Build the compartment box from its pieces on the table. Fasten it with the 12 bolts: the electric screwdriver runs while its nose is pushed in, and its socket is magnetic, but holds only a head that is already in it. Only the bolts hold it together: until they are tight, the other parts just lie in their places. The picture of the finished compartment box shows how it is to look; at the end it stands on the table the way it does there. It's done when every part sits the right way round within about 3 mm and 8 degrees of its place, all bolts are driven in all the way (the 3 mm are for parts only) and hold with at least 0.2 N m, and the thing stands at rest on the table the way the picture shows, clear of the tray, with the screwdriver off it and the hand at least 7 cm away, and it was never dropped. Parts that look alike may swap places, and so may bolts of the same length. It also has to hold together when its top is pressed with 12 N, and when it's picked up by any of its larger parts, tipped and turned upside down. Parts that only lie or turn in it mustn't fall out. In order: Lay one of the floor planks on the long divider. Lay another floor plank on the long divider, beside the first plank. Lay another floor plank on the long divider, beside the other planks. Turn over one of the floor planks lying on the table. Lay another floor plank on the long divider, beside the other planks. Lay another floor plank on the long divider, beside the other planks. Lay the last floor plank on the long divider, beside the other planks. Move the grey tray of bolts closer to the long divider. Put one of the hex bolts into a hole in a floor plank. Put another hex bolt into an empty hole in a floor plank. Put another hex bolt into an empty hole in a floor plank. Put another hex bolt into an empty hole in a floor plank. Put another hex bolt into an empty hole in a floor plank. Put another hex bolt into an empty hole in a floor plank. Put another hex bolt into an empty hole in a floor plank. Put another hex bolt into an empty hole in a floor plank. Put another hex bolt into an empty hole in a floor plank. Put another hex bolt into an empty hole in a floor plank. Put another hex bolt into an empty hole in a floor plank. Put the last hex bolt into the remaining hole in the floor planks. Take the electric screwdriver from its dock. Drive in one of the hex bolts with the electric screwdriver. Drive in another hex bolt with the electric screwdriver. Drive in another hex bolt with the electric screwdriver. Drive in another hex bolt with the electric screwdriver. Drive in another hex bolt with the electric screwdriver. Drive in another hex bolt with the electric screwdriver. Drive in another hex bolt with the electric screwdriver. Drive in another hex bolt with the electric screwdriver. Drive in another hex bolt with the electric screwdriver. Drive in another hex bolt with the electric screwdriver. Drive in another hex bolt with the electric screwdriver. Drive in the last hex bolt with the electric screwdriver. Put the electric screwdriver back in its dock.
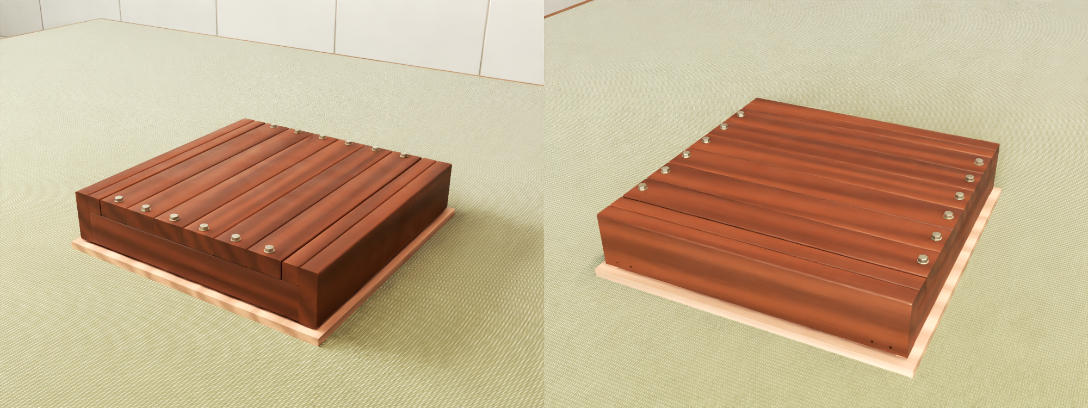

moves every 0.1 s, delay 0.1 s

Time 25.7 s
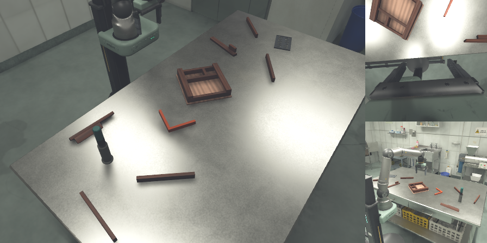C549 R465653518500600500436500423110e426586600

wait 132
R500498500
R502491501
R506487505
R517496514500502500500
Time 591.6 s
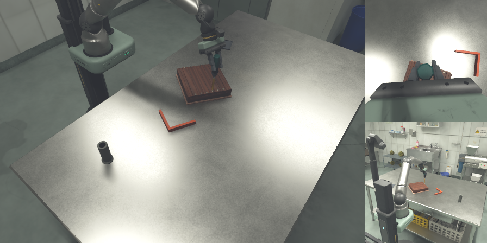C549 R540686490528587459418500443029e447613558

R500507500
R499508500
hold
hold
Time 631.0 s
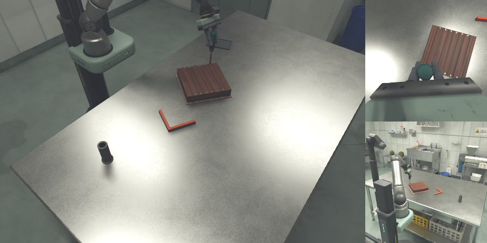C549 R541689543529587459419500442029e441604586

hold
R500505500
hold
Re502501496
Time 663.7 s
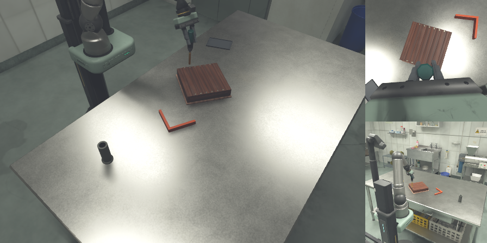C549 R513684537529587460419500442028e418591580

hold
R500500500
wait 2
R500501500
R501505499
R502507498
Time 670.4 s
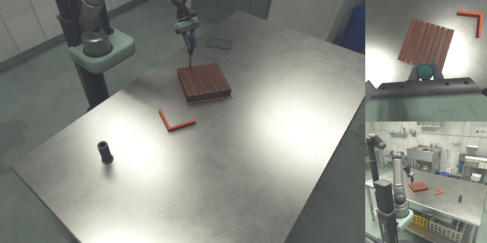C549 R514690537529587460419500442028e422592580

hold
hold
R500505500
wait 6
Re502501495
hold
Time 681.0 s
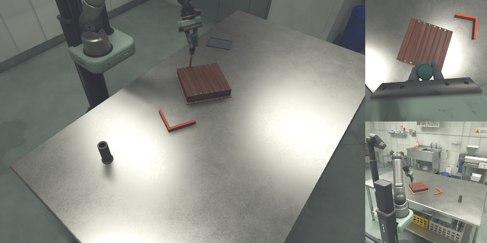C549 R517689539520586454419488442028e427595582

R514507510490500514500
R512504509492500511500
R506497504
R498489499501499499500
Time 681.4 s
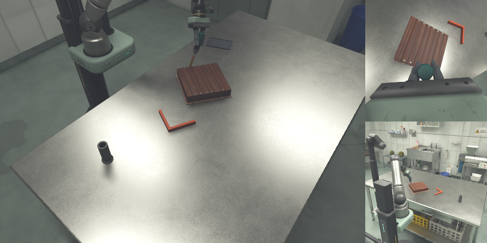C549 R523691544503581441424464446028e440604587

R487486494505499493500
R478489490508500488500
R471490486510500485500
R470491485511500485500
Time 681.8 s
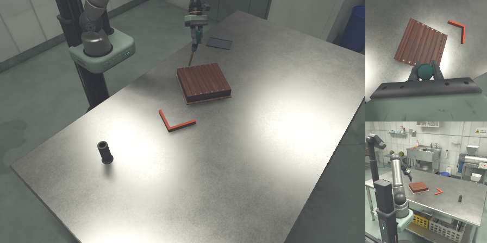C549 R518686541511584446421475444028e431597584

R474493487510500487500
R481495491507500491500
R491498496503500496500
R498499500501501499500
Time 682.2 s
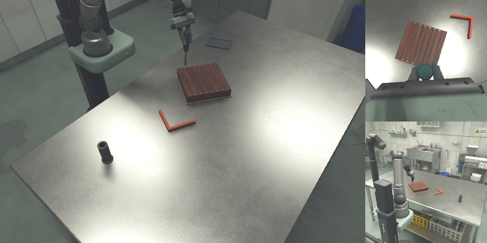C549 R507683536528587459419499442028e414589579

hold
hold
hold
hold
R500500500
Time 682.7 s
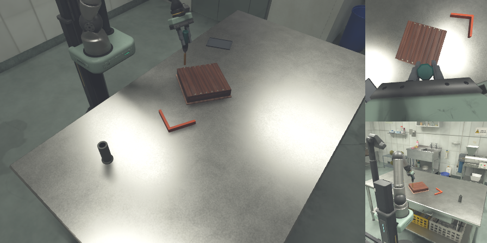C549 R507683536529587459418500442028e413589579

hold
R500501499
R500505498
R500508498
R500508499
R500507500
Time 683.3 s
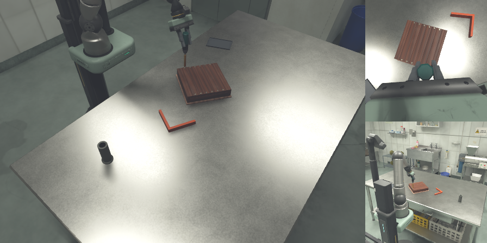C549 R507686535529587459418500442028e414589578

R499507500
R499508500
hold
hold
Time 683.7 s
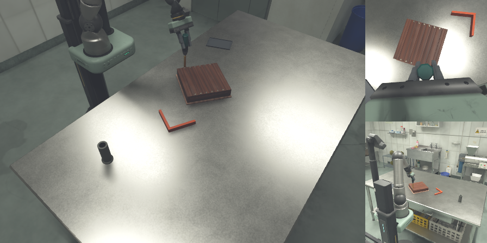C549 R507688535529587460418500442028e415589579

hold
hold
hold
hold
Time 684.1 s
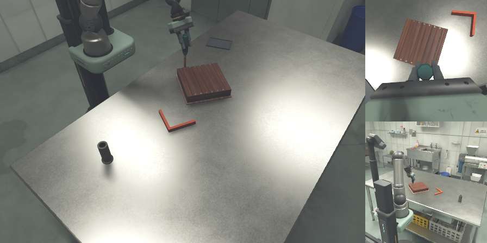C549 R507688535529587460418500442028e415589579

hold
R500504500
hold
R500504499
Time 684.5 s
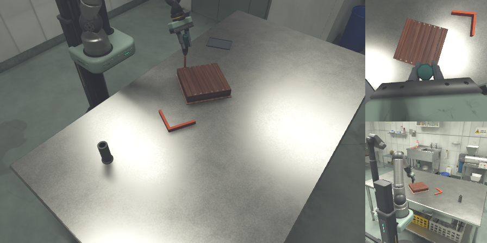C549 R507688535529587459418500442028e415590579

hold
hold
R500504500
hold
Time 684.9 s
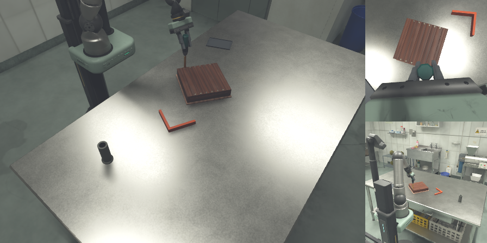C549 R507688535529587460418500442028e416590578

hold
R499504499
hold
R500504499
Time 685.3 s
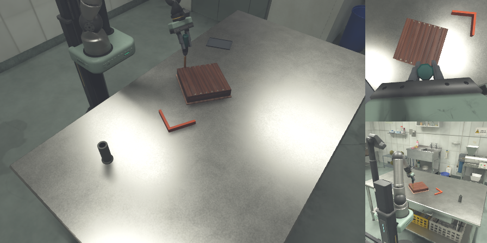C549 R507688535529587459418500442028e416590579

hold
hold
hold
R500504500
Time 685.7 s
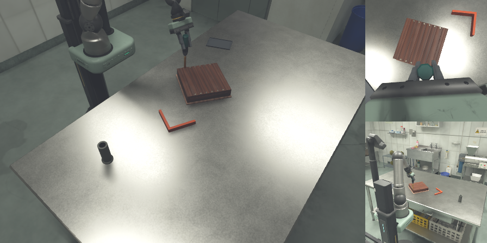C549 R507688535529587460418500442028e416590579

hold
hold
R499504499
hold
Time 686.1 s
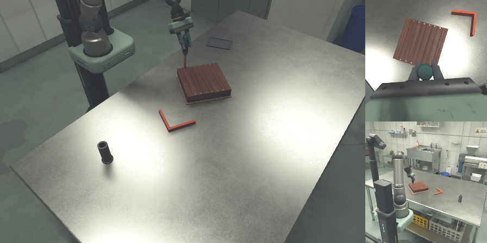C549 R507689535529587459418500442028e416590579

hold
hold
hold
hold
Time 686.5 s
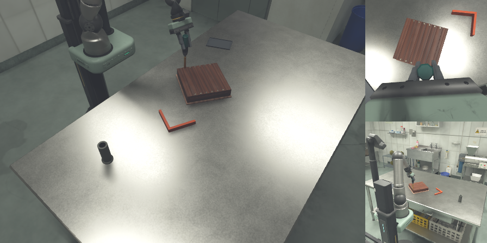C549 R507689535529587460418500442028e416590579

hold
R500504500
hold
hold
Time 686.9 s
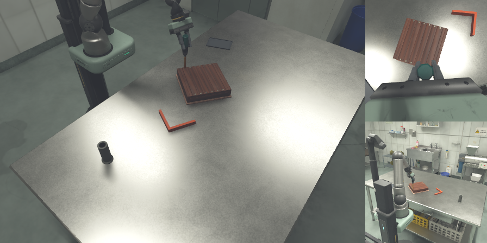C549 R507689535529587459418500442028e416590579

R500504499
hold
hold
hold
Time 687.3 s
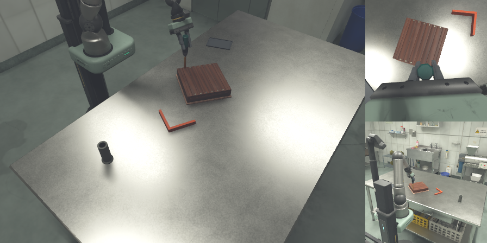C549 R507689535529587460418500442028e416590579

R499504499500500500500
R500503500
hold
R500504500
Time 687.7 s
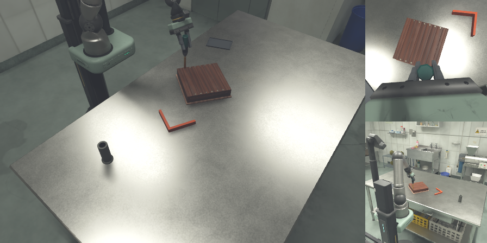C549 R507689535529587460419500442029e416590579

hold
hold
hold
hold
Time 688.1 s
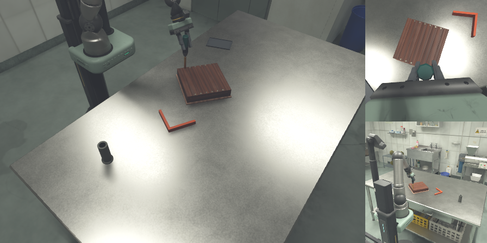C549 R507689535530586459419500441030e416590579

hold
hold
R499504501
R499504501
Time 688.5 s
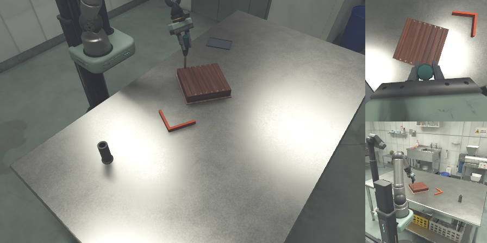C549 R507689535530586459419500442030e416590579

hold
hold
R499504500
hold
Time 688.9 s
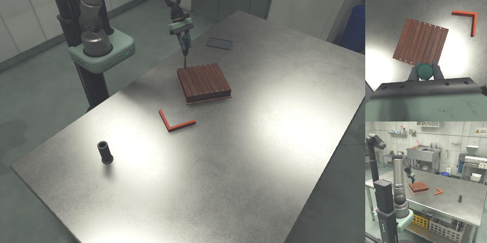C549 R507689535529586459419500442029e416590579

hold
hold
hold
hold
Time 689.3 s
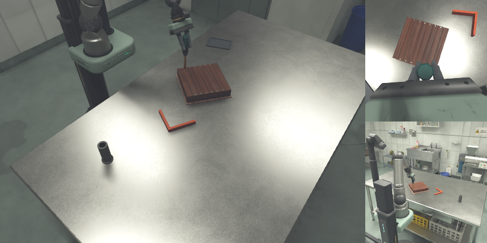C549 R507690535529587460419500441028e416590579

R499504500
hold
hold
hold
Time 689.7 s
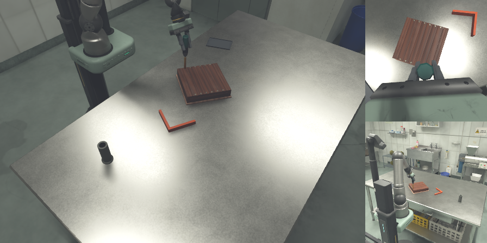C549 R507690535529586459419500442028e416590579

hold
hold
hold
hold
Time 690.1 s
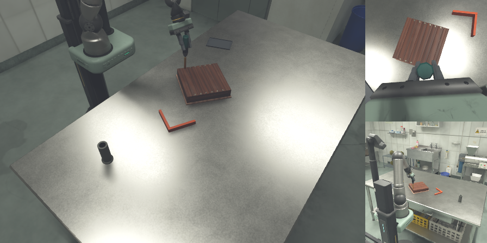C549 R507690535530586459419500441029e416590579

hold
hold
hold
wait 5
Re501500494
